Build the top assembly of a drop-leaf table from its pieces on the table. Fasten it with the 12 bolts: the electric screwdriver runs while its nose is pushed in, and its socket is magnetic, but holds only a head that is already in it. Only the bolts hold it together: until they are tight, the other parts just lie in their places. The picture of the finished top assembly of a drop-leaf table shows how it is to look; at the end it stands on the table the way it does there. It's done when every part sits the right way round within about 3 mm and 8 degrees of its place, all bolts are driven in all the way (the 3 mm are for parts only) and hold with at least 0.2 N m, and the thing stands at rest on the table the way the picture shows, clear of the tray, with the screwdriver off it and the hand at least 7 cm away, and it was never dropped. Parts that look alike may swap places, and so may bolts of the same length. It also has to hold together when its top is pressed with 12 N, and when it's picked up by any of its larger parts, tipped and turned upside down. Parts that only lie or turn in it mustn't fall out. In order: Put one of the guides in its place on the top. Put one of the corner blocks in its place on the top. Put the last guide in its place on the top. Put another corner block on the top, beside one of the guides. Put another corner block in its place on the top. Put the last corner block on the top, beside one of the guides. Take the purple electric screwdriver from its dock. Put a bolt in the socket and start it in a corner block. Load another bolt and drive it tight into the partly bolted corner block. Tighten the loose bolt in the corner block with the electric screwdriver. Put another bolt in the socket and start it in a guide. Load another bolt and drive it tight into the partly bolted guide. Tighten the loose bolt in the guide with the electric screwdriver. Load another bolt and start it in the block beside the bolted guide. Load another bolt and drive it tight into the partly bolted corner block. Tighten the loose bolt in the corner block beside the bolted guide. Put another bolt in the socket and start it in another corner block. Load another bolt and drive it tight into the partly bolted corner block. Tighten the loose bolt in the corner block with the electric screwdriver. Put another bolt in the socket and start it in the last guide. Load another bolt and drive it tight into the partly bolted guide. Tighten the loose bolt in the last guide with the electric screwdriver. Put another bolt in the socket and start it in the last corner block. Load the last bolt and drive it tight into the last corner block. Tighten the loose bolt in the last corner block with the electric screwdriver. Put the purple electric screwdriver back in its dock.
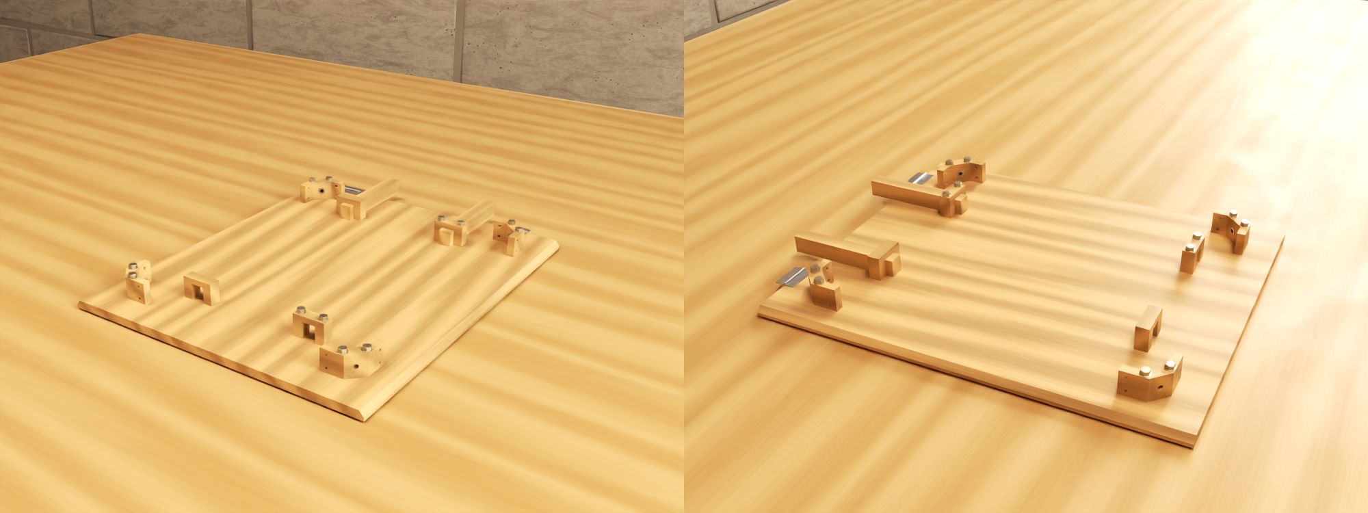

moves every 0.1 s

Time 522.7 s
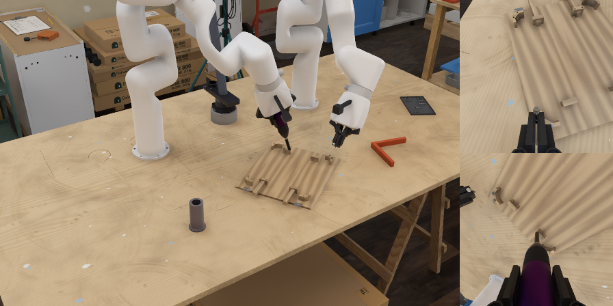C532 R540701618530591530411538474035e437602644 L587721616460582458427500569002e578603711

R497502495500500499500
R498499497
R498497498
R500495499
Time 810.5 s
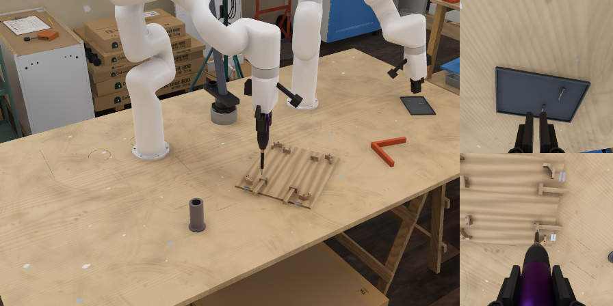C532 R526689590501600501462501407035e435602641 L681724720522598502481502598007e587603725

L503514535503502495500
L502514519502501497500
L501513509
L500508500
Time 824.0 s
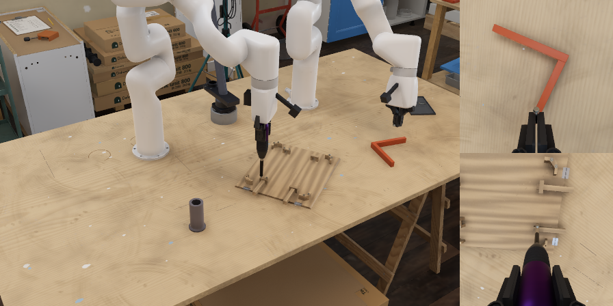C532 R525697590501600501462501407035e437602640 L643722649494596471435518573002e582603718

L461500460494492509500
L460501464494492509500
R498505501 L457501466494492509500
L454502469495492509500
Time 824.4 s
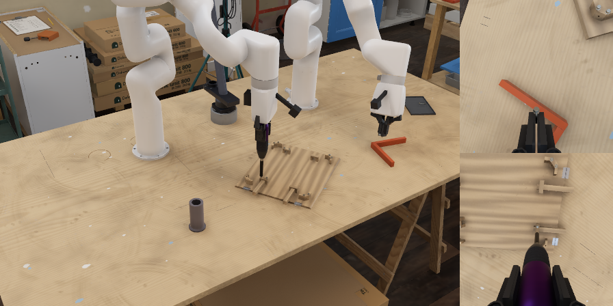C532 R525697591501600501462501407035e437602640 L626723633485592463424514564002e581603716

L451501472495492509500
L447501477495492510500
L446501482495492509500
L448501486496493509500
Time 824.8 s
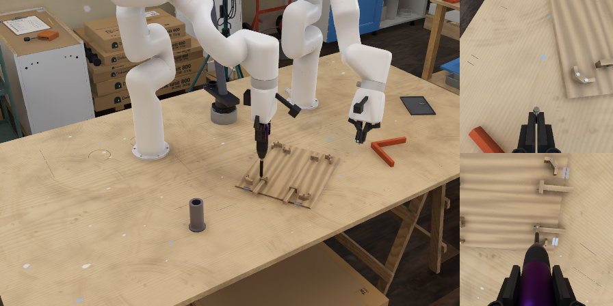C532 R525697591501600501462501407035e436602640 L604723623478586454416507554002e578603715

L451501489497494509500
R499504500 L461498489497495507500
L474495490
L488494493499499502500
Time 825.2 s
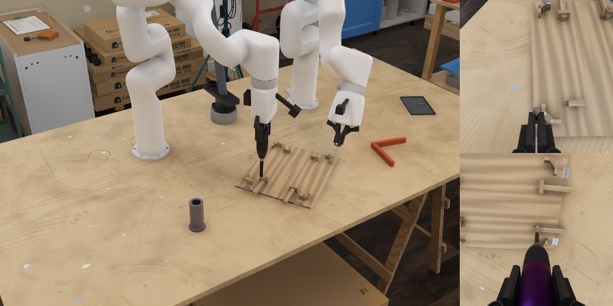C532 R525697591501600501462501407035e437602640 L588723619473582450412500547002e575603715

R499504501 L496495496
L499498499
hold
hold
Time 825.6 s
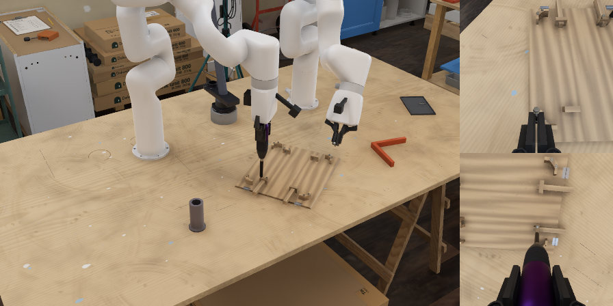C532 R525697591501600501462501407035e437602640 L586721618472582449412500548002e575602715

R498504501
hold
L500500500
hold
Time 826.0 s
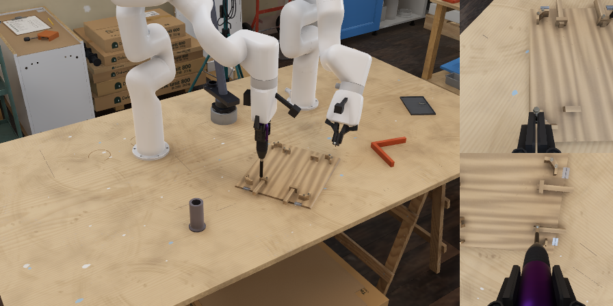C532 R525697591501600500462501407035e436602640 L587721618472582449412500547002e575602715

hold
hold
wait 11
R499504501
R499505501
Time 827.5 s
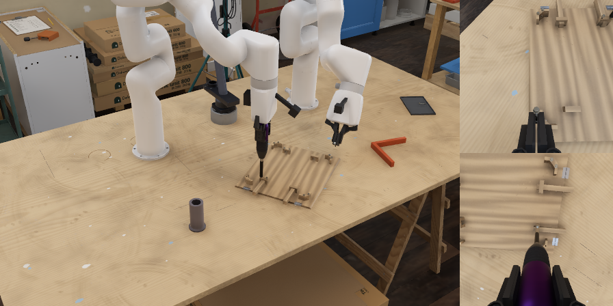C532 R525697591501600500462501407035e436602640 L587721618472582449412500548002e575602715

hold
R499506501
R499507501
hold
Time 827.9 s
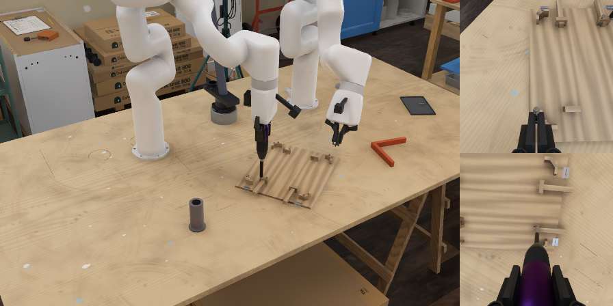C532 R525698591501600500462501407035e437602639 L587721618472582449412500548002e575602715

hold
hold
hold
R498506500
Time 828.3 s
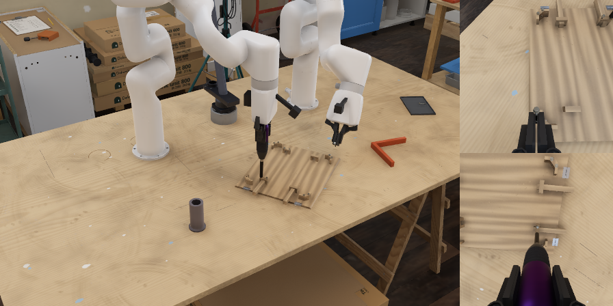C532 R525698591501600500462501407035e437602639 L587721618472582449412500548002e575602715

hold
hold
hold
hold
